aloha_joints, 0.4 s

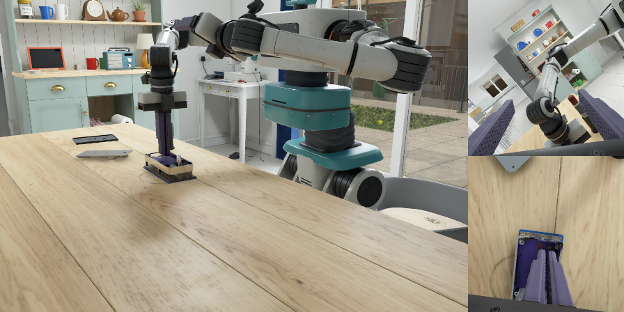R joints 95 15 -105 83 -84 77 -29, 492 -44 812, 1 0 -100, -99 -10 -1, 4. L joints 68 65 -60 106 -15 53 -106, 432 90 1120, -1 -100 0, -86 1 -50, 106. Torso joints 286. Base. Camera 849 1120 1112, -43 -86 -26, -90 45 0
[1.181, 1.133, -1.055, 1.855, -0.268, 0.926, -1.851, 0.83, 1.661, 0.266, -1.826, 1.448, -1.464, 1.351, -0.510, 0.03, 0.286, 0.000, 0.000, 0.000]

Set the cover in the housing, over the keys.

[1.181, 1.133, -1.055, 1.855, -0.269, 0.926, -1.851, 0.83, 1.661, 0.267, -1.826, 1.449, -1.465, 1.351, -0.509, 0.00, 0.286, 0.000, 0.000, 0.000]
